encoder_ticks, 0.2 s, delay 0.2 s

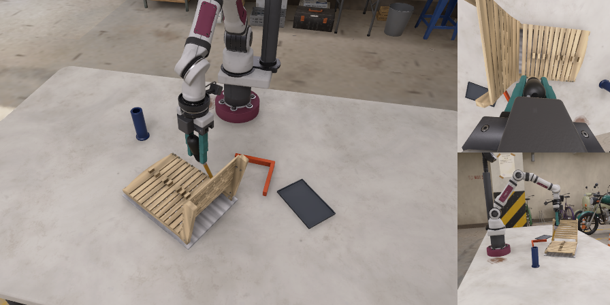R joints 1 30 87 -21 71 7, 448 -15 187, 3 -3 -100, -46 -89 1, 31. Camera 993 191 765, -69 -16 -70, -22 98 -1
2062,2392,3043,1810,2852,2132,31

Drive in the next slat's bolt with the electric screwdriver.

2005,2223,3317,1751,2571,2380,0
